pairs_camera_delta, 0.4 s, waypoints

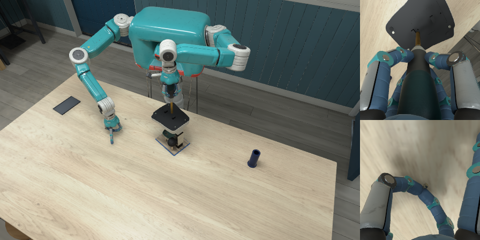R -381 66 1394, 1 67 74, 100 -2 0, 0, tips 0 -5 111, 86 0 117, 0 6 111, -86 0 117. L -40 -126 1081, 3 65 76, -80 -44 41, 22, tips 0 17 122, 20 0 123, 0 -18 123, -16 0 123. Base. Camera 1079, -1 -67 -74

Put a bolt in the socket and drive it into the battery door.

R: position x=+1 y=-6 z=-6 rotation rx=+0.1 ry=+0.0 rz=+0.0 thumb thumb_x=+0 thumb_y=+9 thumb_z=-8 index index_x=-6 index_y=+0 index_z=+4 middle middle_x=+0 middle_y=-14 middle_z=-12 ring ring_x=+5 ring_y=+0 ring_z=+3 | L: position x=+0 y=-1 z=-1 rotation rx=-0.1 ry=+0.0 rz=+0.0 grip=-15 thumb thumb_x=+2 thumb_y=-22 thumb_z=-13 index index_x=-33 index_y=+1 index_z=-22 middle middle_x=+8 middle_y=+32 middle_z=-23 ring ring_x=+27 ring_y=+1 ring_z=-19 | base forward=+0 left=+0 turn_left=+0.0
